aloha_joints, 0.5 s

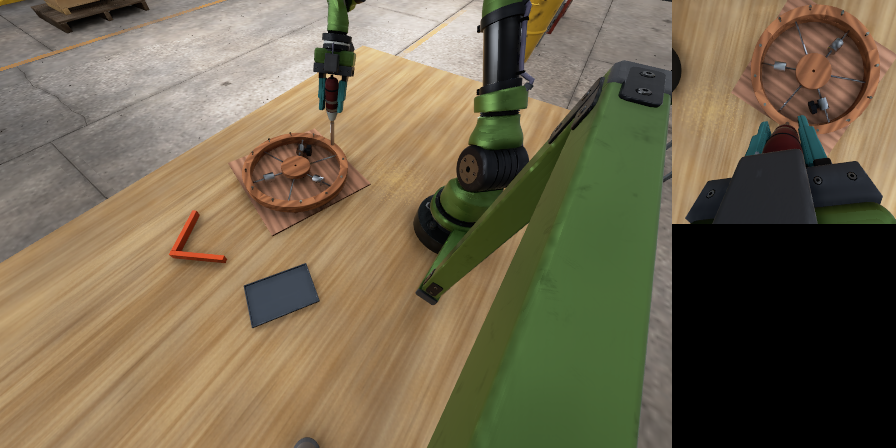R joints 43 33 41 88 -28 92 -148, 412 -39 169, -15 37 -92, 91 42 2, 39. Camera 23 444 534, 34 -44 -83, -79 -61 0
[0.759, 0.576, 0.707, 1.535, -0.483, 1.607, -2.581, 0.42]

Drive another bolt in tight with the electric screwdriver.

[0.741, 0.546, 0.691, 1.477, -0.477, 1.660, -2.505, 0.31]
